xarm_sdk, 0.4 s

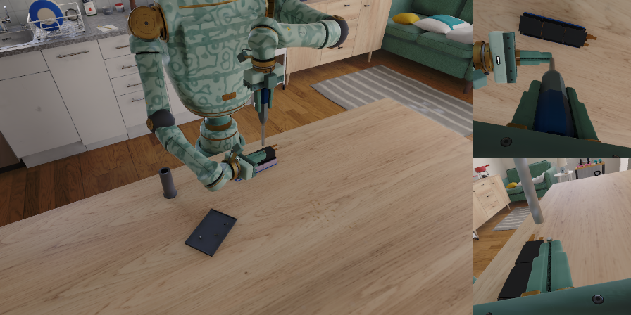R 424 -15 860, -25 95 -17, 97 25 0, 2. L 417 -4 1046, -1 0 -100, -7 100 0, 29. Base. Camera 1135 -427 1517, -71 32 -63, 45 89 -5
right.set_servo_cartesian([424.3, -15.5, 860.0, 178.5, -80.2, 106.1])
right.set_gripper_position(12)
left.set_servo_cartesian([417.5, -4.3, 1045.9, 179.9, -0.4, -175.9])
left.set_gripper_position(223)
base.move(0.0, 0.0, 0.0)

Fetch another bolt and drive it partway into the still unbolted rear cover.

right.set_servo_cartesian([424.3, -15.5, 860.1, 178.3, -80.2, 106.3])
right.set_gripper_position(0)
left.set_servo_cartesian([420.8, -3.7, 1035.7, 179.9, -0.5, -184.6])
left.set_gripper_position(0)
base.move(0.1, 0.2, 0.0)
